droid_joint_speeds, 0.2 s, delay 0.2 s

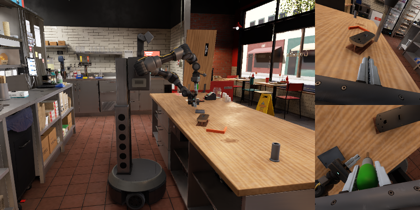R joints 112 -12 -115 70 -70 29 16, 556 42 1023, 3 -2 -100, -42 -91 0, 35. L joints 70 35 -118 74 16 44 -110, 563 100 856, 0 -97 -25, -100 -2 6, 2. Torso joints 741. Base. Camera 177 -1950 1272, 1 98 -19, 100 -1 0

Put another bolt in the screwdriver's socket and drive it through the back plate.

[0.00, 0.00, 0.00, 0.01, 0.00, 0.00, 0.01, 1.00, -0.01, -0.12, 0.03, 0.02, -0.03, -0.14, 0.00, 1.00, 0.000, 0.000, 0.000, 0.00]
